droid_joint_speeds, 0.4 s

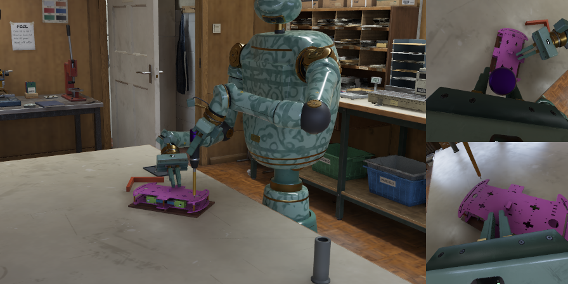R joints 15 7 -16 89 83 -82 136, 458 -32 68, 20 80 -56, 97 -24 0, 10. L joints 62 48 -66 120 84 -81 42, 464 119 225, 34 -40 -85, -76 -65 1, 31. Torso joints 365. Base. Camera 1178 1574 626, -46 -86 -23, -88 47 1

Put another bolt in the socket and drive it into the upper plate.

[0.01, -0.02, 0.00, -0.07, 0.00, 0.03, -0.07, 0.91, -0.05, 0.00, -0.01, -0.02, -0.06, 0.05, -0.03, 0.80, 0.000, 0.000, 0.000, 0.000]
